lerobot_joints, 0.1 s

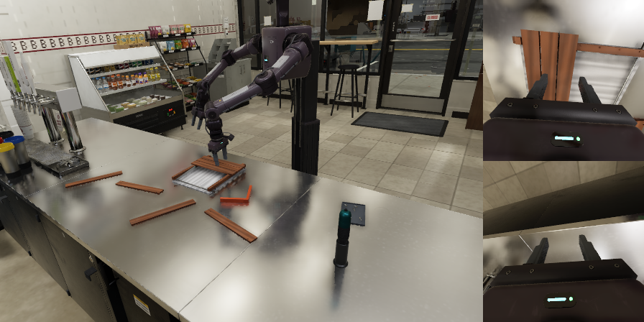R joints 55 62 -88 82 -40 -22 81, 522 -394 114, 33 -8 -94, -32 93 -19, 60. L joints 61 23 -82 45 -72 -11 50, 544 206 97, -9 -5 -99, 84 53 -11, 60. Torso joints 883. Base. Camera 967 1599 751, -33 -85 -42, -92 38 -6
{"right_j1.pos": 54.6, "right_j2.pos": 61.7, "right_j3.pos": -87.7, "right_j4.pos": 82.4, "right_j5.pos": -40.3, "right_j6.pos": -21.7, "right_j7.pos": 81.1, "right_grip.pos": 54, "left_j1.pos": 60.9, "left_j2.pos": 22.7, "left_j3.pos": -82.0, "left_j4.pos": 44.8, "left_j5.pos": -71.8, "left_j6.pos": -11.1, "left_j7.pos": 50.4, "left_grip.pos": 55, "t1.pos": 882.9, "forward.pos": 0.0, "left.pos": 0.0, "turn_left.pos": 0.0}

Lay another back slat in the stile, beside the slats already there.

{"right_j1.pos": 54.6, "right_j2.pos": 61.8, "right_j3.pos": -87.7, "right_j4.pos": 82.5, "right_j5.pos": -40.3, "right_j6.pos": -21.6, "right_j7.pos": 80.9, "right_grip.pos": 54, "left_j1.pos": 60.9, "left_j2.pos": 22.7, "left_j3.pos": -82.0, "left_j4.pos": 44.7, "left_j5.pos": -71.9, "left_j6.pos": -11.1, "left_j7.pos": 50.4, "left_grip.pos": 55, "t1.pos": 882.9, "forward.pos": 0.0, "left.pos": -0.1, "turn_left.pos": 0.0}
